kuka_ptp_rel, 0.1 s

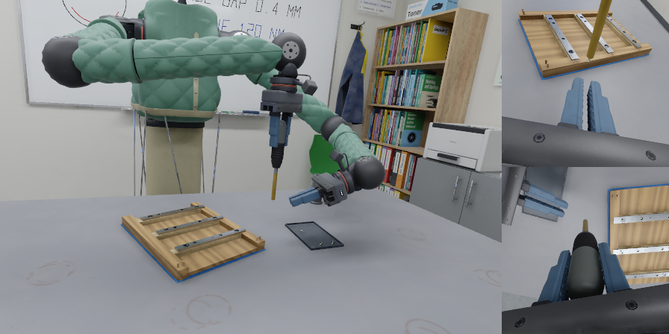R joints 75 11 -79 89 -106 98 45, 762 168 253, 1 -1 -100, 50 -87 1, 31. L joints 39 45 -49 83 123 -73 91, 774 224 99, -16 -91 -39, -98 18 -2, 7. Torso joints 756. Camera 1452 -150 362, -91 33 -23, 32 94 7

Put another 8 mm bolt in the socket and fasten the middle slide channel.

R: PTP_REL {A1 -0.69, A2 2.19, A3 -0.17, A4 2.85, A5 -0.15, A6 -0.15, A7 0.65}
R: GRIP(0.0)
L: PTP_REL {A1 1.48, A2 0.88, A3 -1.74, A4 1.57, A5 -4.50, A6 0.53, A7 1.58}
L: GRIP(8.6)
